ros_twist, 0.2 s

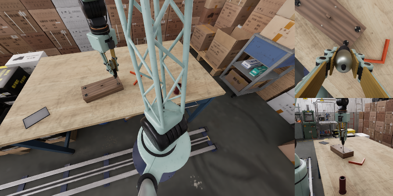R 503 -209 216, 2 0 -100, 0 -100 0, 35. Base. Camera 16 148 668, 29 -49 -82, -86 -51 0

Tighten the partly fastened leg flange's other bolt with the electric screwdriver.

twist: {linear: {x: -0.002, y: 0.004, z: -0.002}, angular: {x: 0.00, y: 0.00, z: 0.00}}
gripper: {position: 0.023}
cmd_vel: {linear: {x: 0.000, y: 0.000}, angular: {z: 0.00}}
